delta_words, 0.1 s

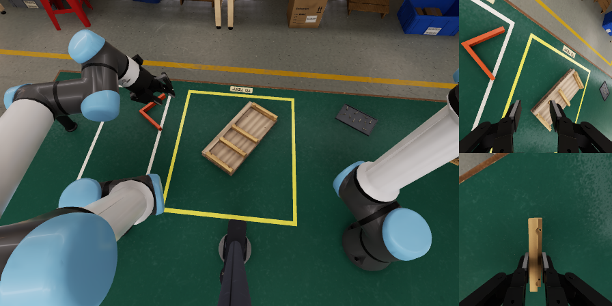R 779 781 420, 0 100 -1, -53 -1 -85, 18. L -215 622 539, 38 89 26, 87 -44 22, 46. Camera 845, 0 88 47, 100 0 0

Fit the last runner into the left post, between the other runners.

R left 27 up 9 away 7 ccw 7 close 8 L left 51 up 9 away 5 tipnear 2 cw 2 tipleft 3
